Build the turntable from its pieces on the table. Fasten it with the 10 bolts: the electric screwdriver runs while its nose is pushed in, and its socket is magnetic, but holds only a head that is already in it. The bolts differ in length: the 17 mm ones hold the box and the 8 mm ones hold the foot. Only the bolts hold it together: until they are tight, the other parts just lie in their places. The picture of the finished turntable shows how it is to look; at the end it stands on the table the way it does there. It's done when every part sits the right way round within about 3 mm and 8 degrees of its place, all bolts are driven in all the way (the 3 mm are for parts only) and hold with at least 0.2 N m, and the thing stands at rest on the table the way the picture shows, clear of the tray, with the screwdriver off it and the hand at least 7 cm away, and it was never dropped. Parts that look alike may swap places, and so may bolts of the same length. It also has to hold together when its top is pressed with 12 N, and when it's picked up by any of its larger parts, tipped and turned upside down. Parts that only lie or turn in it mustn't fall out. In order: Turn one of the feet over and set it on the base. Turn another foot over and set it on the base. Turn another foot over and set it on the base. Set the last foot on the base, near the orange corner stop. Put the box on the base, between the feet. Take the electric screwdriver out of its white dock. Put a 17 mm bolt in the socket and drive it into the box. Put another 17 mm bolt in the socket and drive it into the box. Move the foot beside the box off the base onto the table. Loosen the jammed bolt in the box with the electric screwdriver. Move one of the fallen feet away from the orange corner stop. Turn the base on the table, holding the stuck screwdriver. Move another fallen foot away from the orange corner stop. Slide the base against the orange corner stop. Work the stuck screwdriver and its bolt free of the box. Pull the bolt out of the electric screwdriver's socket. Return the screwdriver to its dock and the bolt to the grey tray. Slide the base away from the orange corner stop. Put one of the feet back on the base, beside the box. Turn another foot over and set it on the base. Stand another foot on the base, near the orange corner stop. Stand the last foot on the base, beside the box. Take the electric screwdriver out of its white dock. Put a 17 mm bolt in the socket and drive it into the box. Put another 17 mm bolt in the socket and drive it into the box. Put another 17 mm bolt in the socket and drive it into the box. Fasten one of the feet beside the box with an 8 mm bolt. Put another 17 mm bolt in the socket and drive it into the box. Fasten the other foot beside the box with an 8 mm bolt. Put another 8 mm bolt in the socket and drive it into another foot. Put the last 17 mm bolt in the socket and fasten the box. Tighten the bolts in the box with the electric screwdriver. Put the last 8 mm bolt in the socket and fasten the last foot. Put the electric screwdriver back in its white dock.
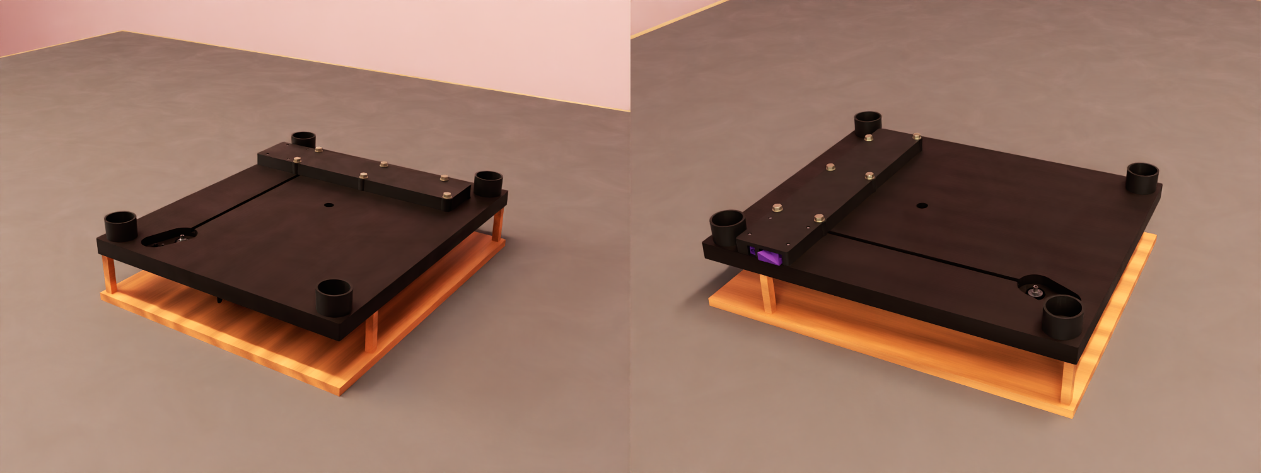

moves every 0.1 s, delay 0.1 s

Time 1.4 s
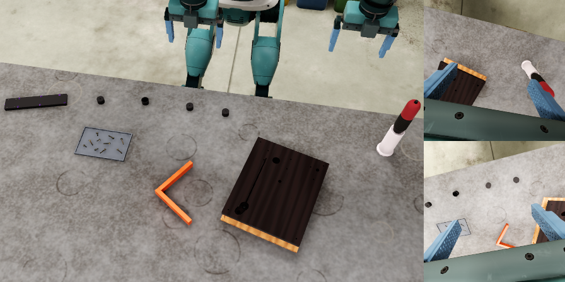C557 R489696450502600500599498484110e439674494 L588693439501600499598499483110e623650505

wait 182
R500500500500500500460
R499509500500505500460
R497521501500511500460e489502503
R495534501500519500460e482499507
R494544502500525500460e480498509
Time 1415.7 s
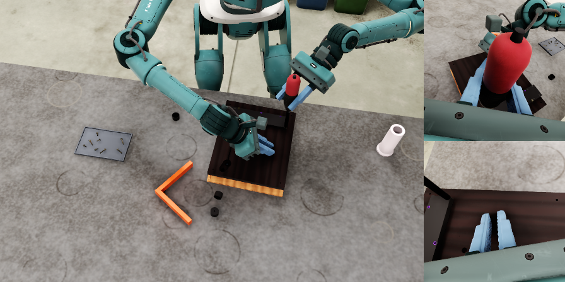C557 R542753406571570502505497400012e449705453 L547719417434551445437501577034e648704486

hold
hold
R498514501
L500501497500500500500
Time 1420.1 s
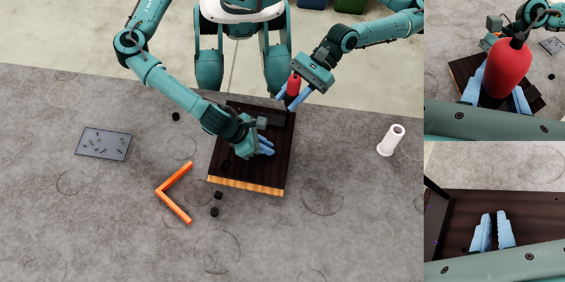C557 R542753406571570502505497400011e449706453 L547719417434552446437501577034e648704485

hold
hold
hold
hold
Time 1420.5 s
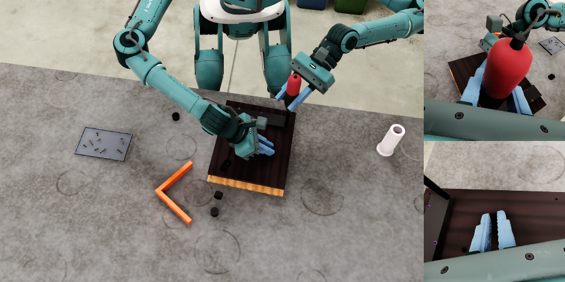C557 R542753406571570502505497400011e449706453 L547719417434552446437501577034e648704485

hold
hold
hold
hold
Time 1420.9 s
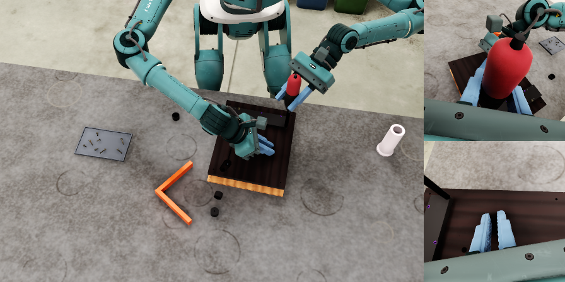C557 R542753406571570502505497400011e449706453 L547719417434552446437501577034e648704485

hold
hold
hold
hold
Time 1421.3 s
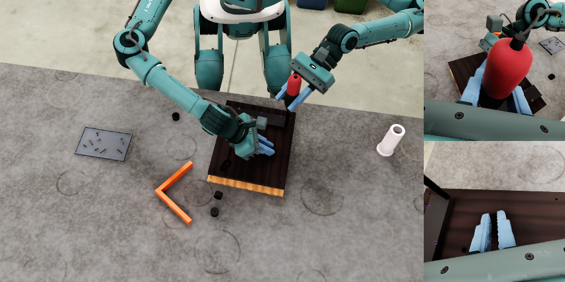C557 R542753406571570502505497400011e449706453 L547719417434552446437501577034e648704485

hold
hold
hold
hold
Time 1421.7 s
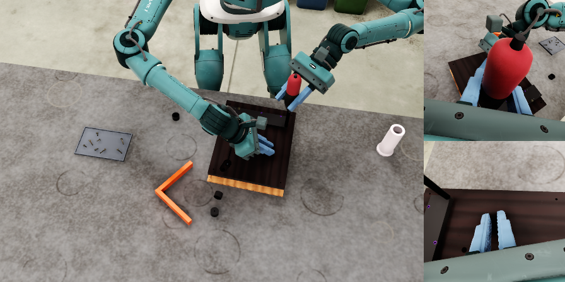C557 R542753406571570502505497400011e449706453 L547719417434552446437501577034e648704485

hold
R498515500
R498519501
R499524501
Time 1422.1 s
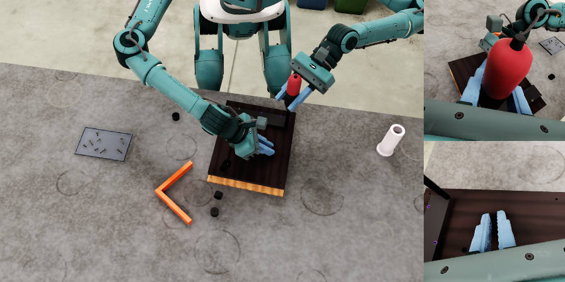C557 R542753406571570502505497400011e449706453 L547719417434552446437501577034e648704485

R499525501
hold
hold
R497525503
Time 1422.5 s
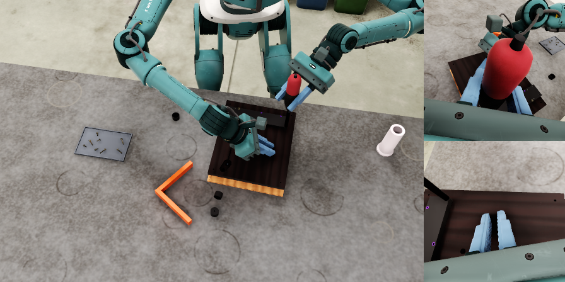C557 R542753406572569501505497400011e449706453 L547719417434552446437501577034e648704485

hold
hold
hold
hold
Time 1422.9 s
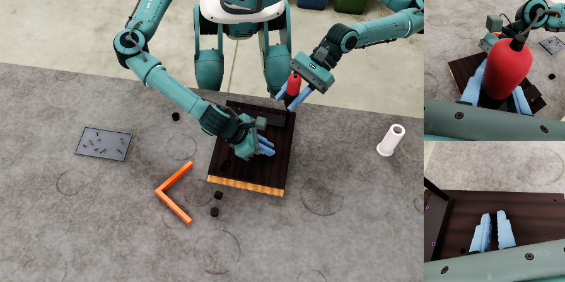C557 R542753406573569501505496400011e449706453 L547719417434552446437501577034e648704485

hold
hold
hold
hold
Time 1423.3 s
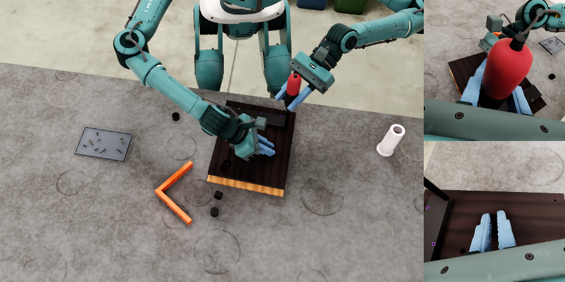C557 R542753406573569501505496400011e449706453 L547719417434552445437501577034e648704485

hold
hold
hold
hold
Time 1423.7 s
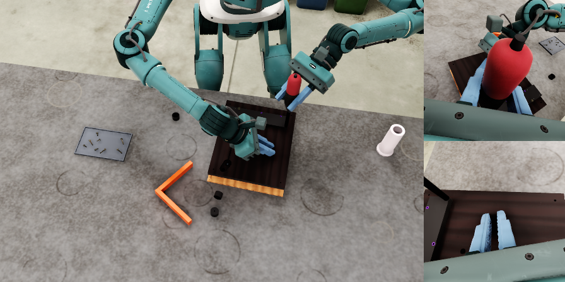C557 R542753406573569501505496400011e449706453 L547719417434552445437501577034e648704485

hold
hold
hold
hold
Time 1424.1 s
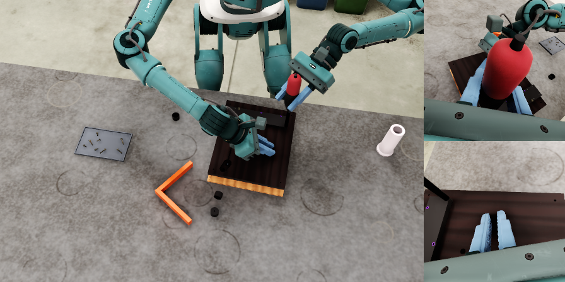C557 R542753406573569501505496400011e449706453 L547719417434552446437501577034e648704485

hold
hold
hold
hold
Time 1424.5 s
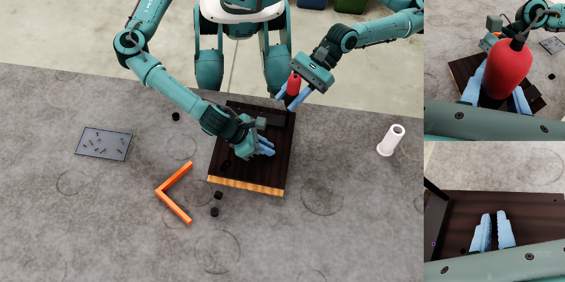C557 R542753406573569501505496400011e449706453 L547719417434552446437501577034e648704485

hold
hold
hold
R497527503 L500501497500500501500
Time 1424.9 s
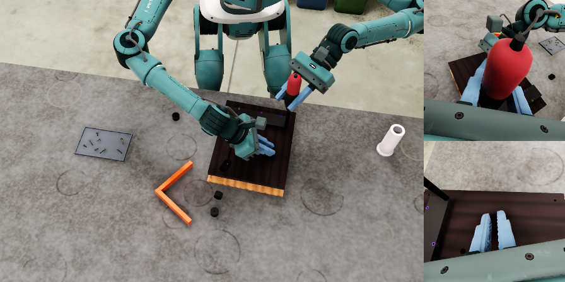C557 R542753406573569501505496400011e449706453 L547719417434552445437501577034e648704485

R497529503 L499501497500500500500
R497530503 L498501497
L499501497501500500500
L499501496
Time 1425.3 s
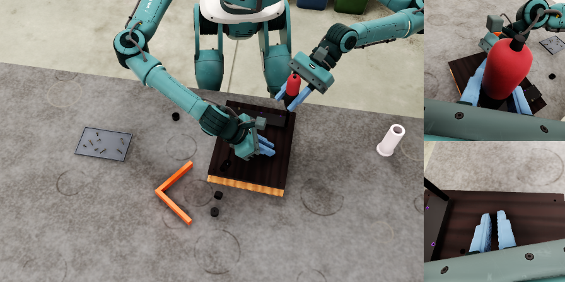C557 R542753406573568501505496400011e449707453 L546719417435553446436501577034e647703484

L499501497
hold
hold
hold
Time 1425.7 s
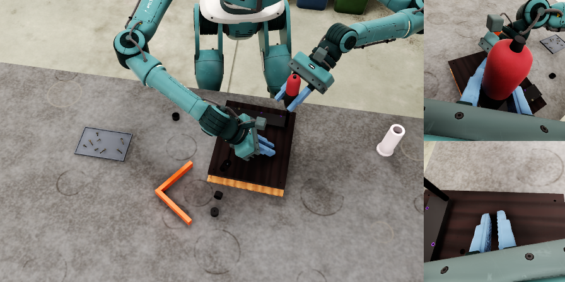C557 R542753406573568501505496400011e449707453 L546719417435554446437501577034e647703484

hold
hold
hold
hold
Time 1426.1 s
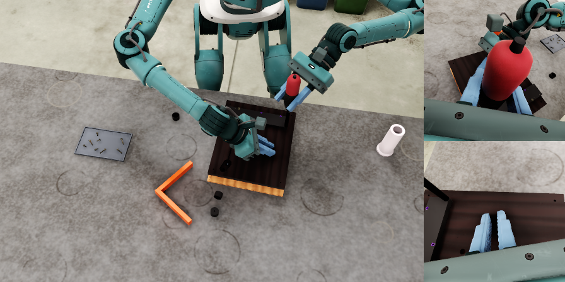C557 R542753406573568501505496400011e449707453 L546719417435554446437501577034e647703483

hold
hold
L499502497
L499501497
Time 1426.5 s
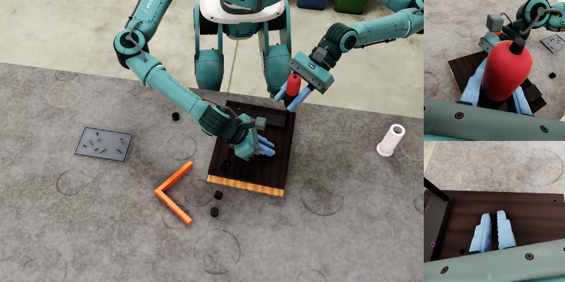C557 R542753406573568501505496400011e449707453 L546719417435554446437501577034e647703483

hold
hold
hold
hold
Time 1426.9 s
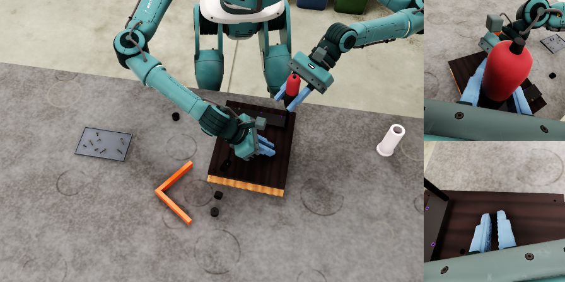C557 R542753406573568501505496400011e449707453 L546719417435554446436501577034e647703483

hold
hold
hold
hold
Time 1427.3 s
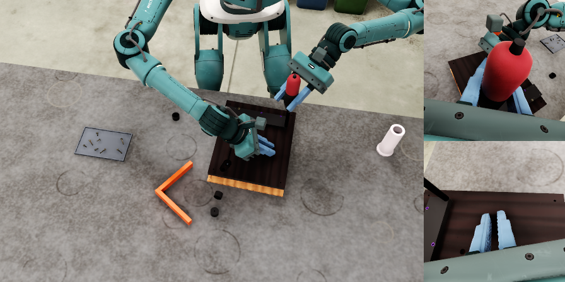C557 R542753406573568501505496400011e449707453 L546719417435554446437501577034e647703483

hold
hold
L499502497500500501500
L498502496500500500500
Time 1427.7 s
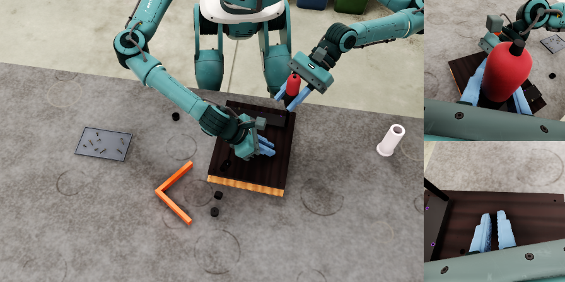C557 R542753406573568501505496400011e449707453 L546719417435554446437501577034e646703483

L497503496501500500500
L497503495500500500500
hold
hold
